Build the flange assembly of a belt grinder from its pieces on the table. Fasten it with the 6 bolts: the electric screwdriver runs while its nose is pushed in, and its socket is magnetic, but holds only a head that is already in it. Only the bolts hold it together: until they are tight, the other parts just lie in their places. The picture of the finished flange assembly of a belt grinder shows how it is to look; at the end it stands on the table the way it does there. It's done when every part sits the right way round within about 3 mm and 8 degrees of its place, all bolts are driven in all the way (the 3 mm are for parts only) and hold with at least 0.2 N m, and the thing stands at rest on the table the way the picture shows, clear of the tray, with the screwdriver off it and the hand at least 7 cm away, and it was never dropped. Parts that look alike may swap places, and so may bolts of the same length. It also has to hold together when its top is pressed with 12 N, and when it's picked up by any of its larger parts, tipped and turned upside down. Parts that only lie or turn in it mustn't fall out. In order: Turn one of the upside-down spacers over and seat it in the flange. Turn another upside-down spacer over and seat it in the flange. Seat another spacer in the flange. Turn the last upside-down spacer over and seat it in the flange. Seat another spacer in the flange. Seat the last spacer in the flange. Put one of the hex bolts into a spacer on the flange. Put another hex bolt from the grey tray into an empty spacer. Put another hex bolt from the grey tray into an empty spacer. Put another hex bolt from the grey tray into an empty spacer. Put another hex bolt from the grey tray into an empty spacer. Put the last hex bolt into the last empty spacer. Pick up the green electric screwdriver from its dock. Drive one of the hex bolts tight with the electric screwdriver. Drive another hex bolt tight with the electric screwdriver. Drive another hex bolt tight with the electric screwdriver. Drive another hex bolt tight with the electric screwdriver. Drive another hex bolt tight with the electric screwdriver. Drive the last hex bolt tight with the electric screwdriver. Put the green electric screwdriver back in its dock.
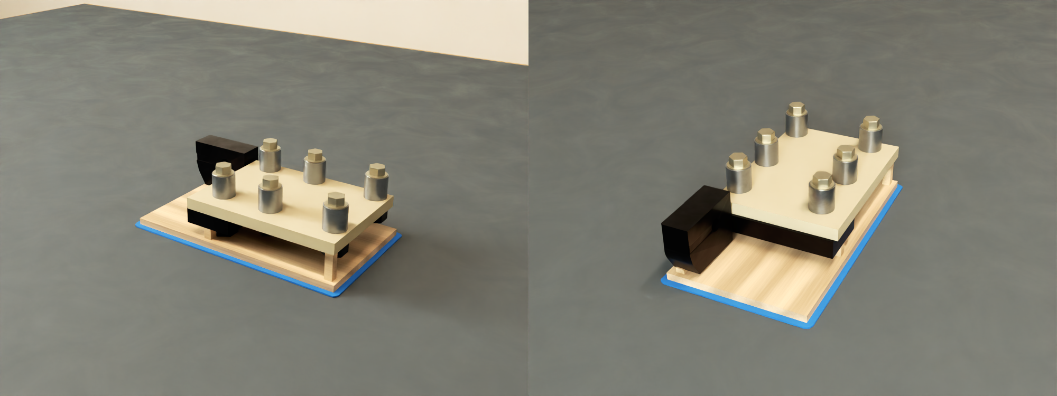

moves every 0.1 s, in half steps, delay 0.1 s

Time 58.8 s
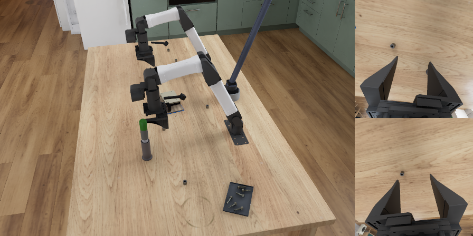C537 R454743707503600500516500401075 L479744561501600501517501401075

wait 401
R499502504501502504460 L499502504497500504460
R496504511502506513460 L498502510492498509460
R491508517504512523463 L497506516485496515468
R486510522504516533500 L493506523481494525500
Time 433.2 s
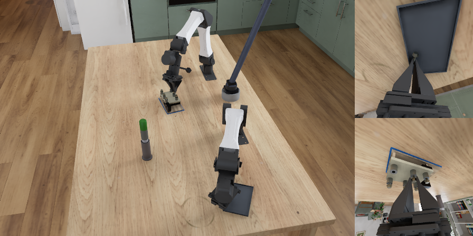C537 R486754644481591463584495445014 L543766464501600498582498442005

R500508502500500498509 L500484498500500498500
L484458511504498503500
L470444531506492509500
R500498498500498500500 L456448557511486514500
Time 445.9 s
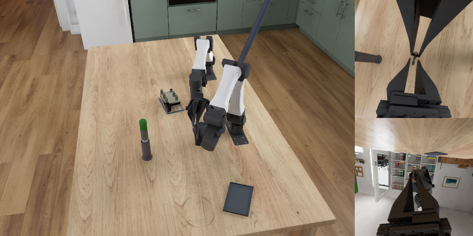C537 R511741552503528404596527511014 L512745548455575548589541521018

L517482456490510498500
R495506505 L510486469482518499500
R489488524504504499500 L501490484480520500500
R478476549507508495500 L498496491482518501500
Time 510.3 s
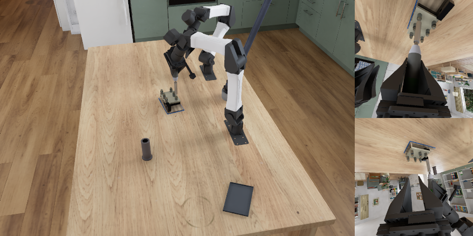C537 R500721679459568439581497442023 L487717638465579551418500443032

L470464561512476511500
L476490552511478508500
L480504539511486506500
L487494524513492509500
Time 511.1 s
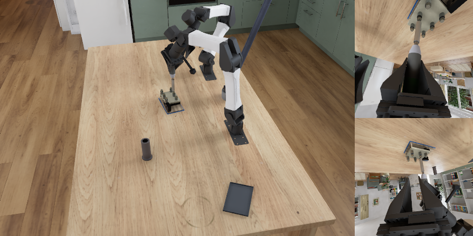C537 R500721679459568439581497442023 L484720646457577547427501432032

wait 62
L492470511510500510500
L489478512509500508500
L489482512
L489482512509500508500
L491484513
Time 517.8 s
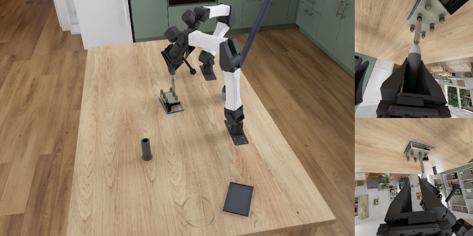C537 R500721679459568439581497442023 L484720646457577547427501431032

L491482515
L489482512
L488482512
hold
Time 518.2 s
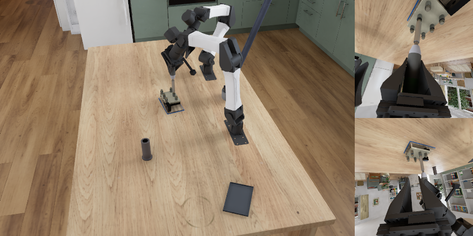C537 R500721679459568439581497442023 L484721646458578547427501431032

hold
hold
L489476514
hold
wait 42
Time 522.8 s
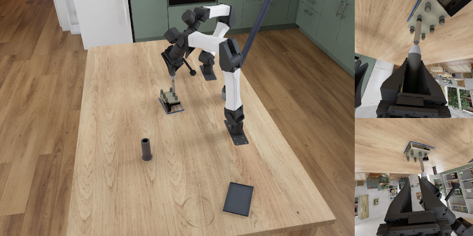C537 R500721679459568439581497442023 L484722646458578546427502432032

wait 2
L489476512
L490476510509498508500
L492478511
L489476512
L488476512
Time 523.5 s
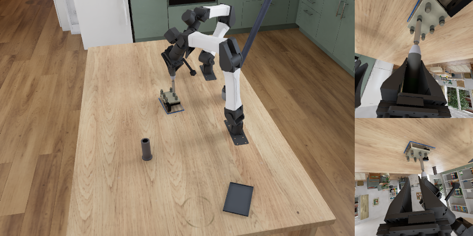C537 R500721679459568439581497442023 L484722646458578546427502431032

L488476512
L487478514
R502502500 L488480512
hold
L489482514
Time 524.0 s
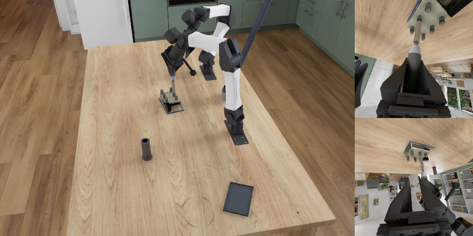C537 R500721679459568439581497442023 L484722646458578546428502431032

L495494507505500505500
L505518495497500495500
L520542483488500488500
L534568470480500478500
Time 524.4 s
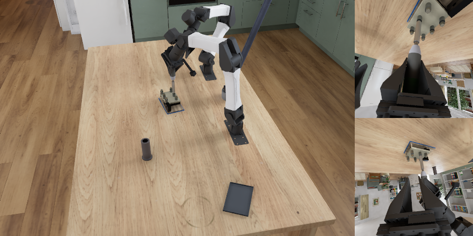C537 R500721679459568439581497442023 L484723646458578546428502431032

L545586458473498470500
L554594453468500467500
L557598446466498465500
L557598446
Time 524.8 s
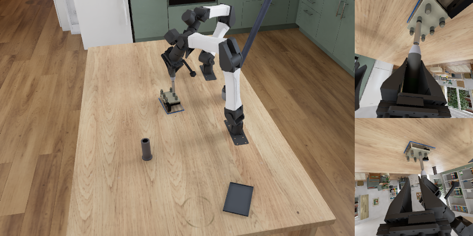C537 R500721679459568439581497442023 L485724646459579546427502431032

L555600448
hold
L555600448
hold
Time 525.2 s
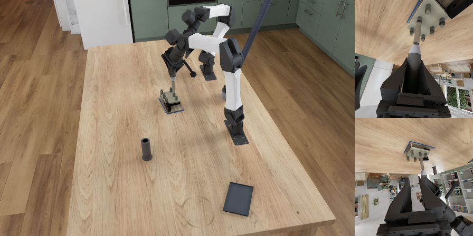C537 R500721679459568439581497442023 L485725646458578546428502431032

hold
L555600448
hold
hold
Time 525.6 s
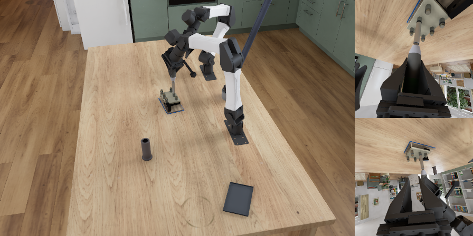C537 R500721679459568439581497442023 L485725646458578546428502431032

L555600448
L555600448
hold
L555600448
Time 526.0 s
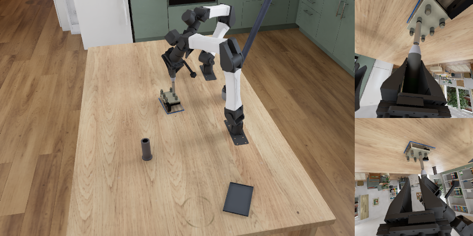C537 R500721679459568439581497442023 L485725646458578546427502431032

L555600448
L555600448
L555600448
hold
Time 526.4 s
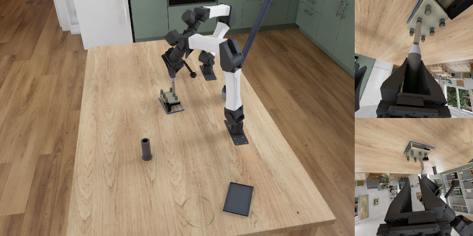C537 R500721679459568439581497442023 L485726646458578546427502431032

L555600448
L555600448
hold
hold
